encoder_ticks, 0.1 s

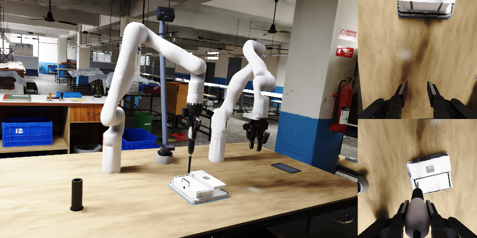R joints 30 18 -21 97 6 66 28, 340 -36 254, -1 1 -100, 98 -18 -1, 34. L joints -30 21 -47 110 18 57 59, 420 289 201, -1 0 -100, -100 -9 1, 40. Camera 1456 -725 551, -86 47 -18, 47 88 8
2389,2250,1812,3151,2116,2803,2363,34,1709,2291,1512,3296,2257,2696,2724,40

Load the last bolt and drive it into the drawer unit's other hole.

2389,2249,1812,3150,2116,2805,2363,0,1710,2292,1512,3295,2257,2697,2724,40
